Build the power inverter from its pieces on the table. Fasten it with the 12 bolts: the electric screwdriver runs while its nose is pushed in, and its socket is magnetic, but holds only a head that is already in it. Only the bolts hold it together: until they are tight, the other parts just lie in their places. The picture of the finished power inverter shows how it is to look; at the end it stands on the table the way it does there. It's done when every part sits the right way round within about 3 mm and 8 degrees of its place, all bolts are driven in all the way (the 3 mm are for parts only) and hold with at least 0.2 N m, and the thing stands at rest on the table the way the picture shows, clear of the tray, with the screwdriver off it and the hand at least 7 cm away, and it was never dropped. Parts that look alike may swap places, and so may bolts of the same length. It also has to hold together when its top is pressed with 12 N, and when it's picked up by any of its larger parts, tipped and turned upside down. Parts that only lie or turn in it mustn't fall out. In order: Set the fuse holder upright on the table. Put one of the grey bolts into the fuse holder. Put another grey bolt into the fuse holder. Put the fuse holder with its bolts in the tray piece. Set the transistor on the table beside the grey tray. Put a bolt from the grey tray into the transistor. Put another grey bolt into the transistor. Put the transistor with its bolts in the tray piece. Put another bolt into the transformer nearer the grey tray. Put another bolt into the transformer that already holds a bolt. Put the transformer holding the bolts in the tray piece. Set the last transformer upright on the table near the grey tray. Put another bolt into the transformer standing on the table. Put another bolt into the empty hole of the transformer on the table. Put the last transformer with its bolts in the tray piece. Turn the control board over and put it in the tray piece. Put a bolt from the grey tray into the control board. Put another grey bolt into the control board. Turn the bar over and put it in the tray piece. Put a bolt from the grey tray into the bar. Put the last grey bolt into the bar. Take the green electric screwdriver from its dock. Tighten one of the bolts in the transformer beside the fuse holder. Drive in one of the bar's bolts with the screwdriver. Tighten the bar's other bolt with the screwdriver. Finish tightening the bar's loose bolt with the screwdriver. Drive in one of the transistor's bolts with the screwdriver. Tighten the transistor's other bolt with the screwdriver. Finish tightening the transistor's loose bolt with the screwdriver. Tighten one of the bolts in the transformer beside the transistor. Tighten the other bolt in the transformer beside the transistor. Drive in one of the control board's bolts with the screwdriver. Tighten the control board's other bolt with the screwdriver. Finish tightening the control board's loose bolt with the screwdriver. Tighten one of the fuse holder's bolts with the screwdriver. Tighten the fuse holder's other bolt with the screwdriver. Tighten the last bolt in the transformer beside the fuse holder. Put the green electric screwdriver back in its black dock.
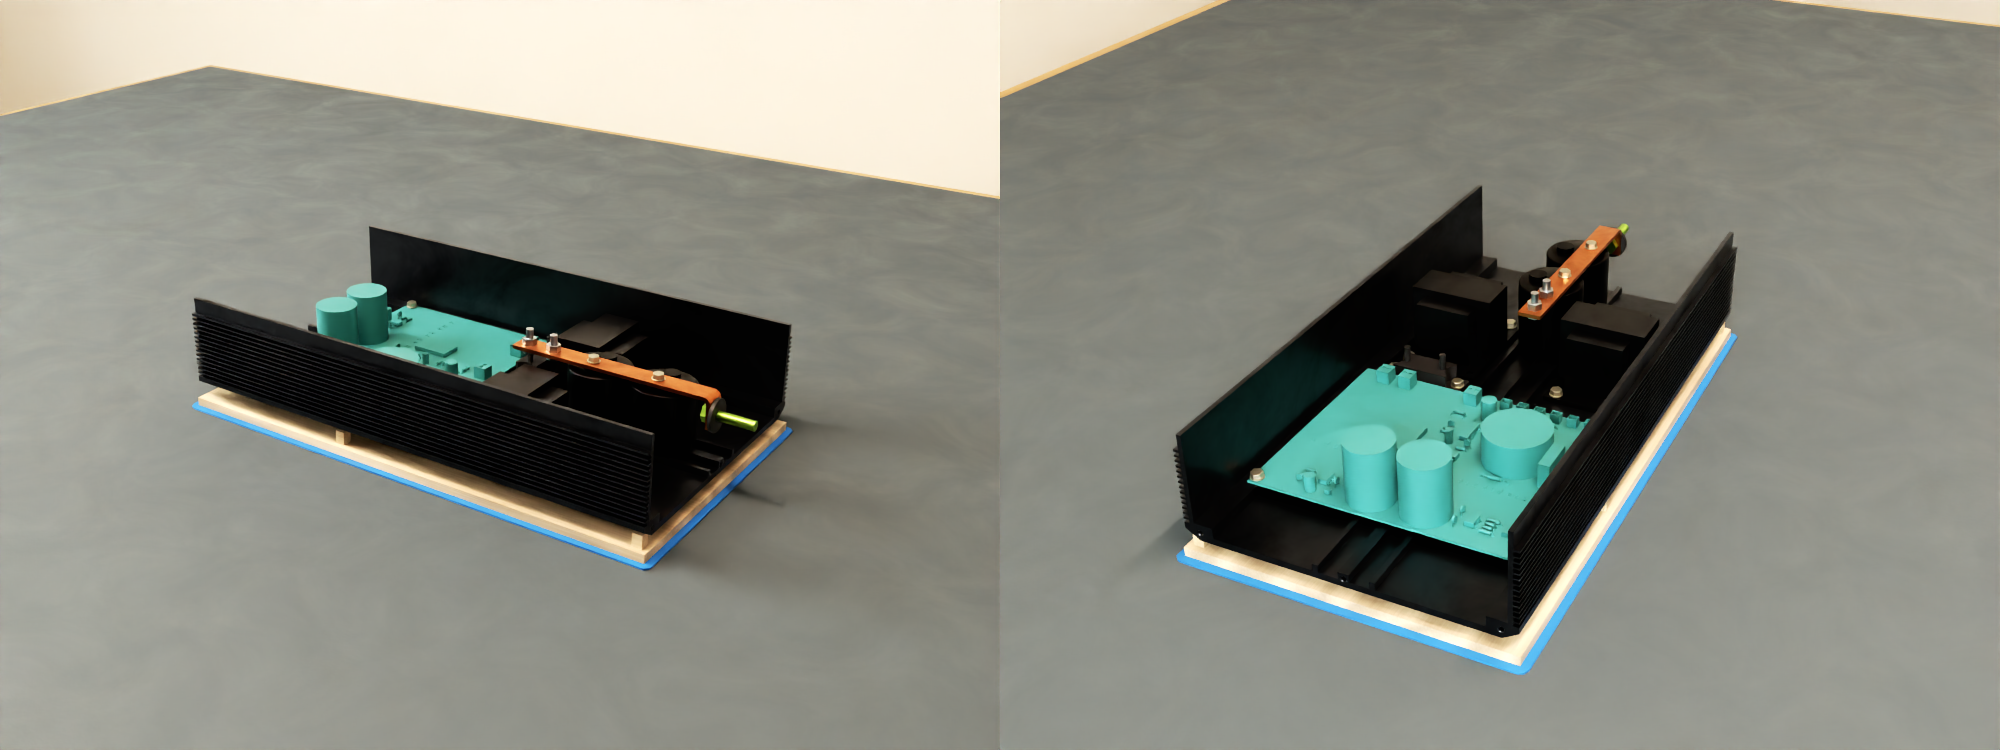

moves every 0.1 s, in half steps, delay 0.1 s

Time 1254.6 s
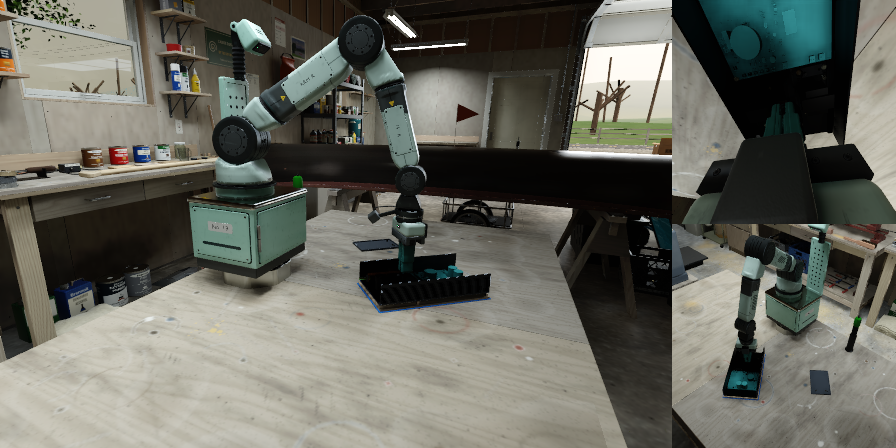C515 R549586469500600500523500403006e518452476

R504500504500496500500
R504498502500496500500
hold
R502500500
hold
